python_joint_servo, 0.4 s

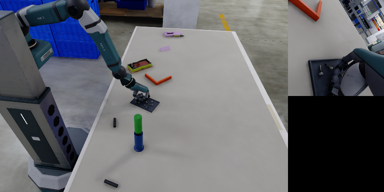R joints 89 68 93 -20 -15, 73 -606 764, -16 -7 -98, 22 -97 4, 0, tips 18 38 106, 20 52 108, 6 45 63. Torso joints 710. Base. Camera -763 -732 1551, 74 10 -66, 14 -99 0
arm.servo_j([1.559, 1.181, 1.615, -0.355, -0.265])
arm.gripper.move(0.000)
arm.move_thumb(0.018, 0.038, 0.106)
arm.move_index(0.020, 0.052, 0.108)
arm.move_middle(0.006, 0.045, 0.063)
torso.move(0.710)
base.move(0.000, 0.000, 0.000)

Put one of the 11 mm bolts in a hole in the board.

arm.servo_j([1.560, 1.136, 1.645, -0.340, -0.265])
arm.gripper.move(0.001)
arm.move_thumb(0.018, 0.042, 0.104)
arm.move_index(0.020, 0.048, 0.105)
arm.move_middle(0.007, 0.045, 0.062)
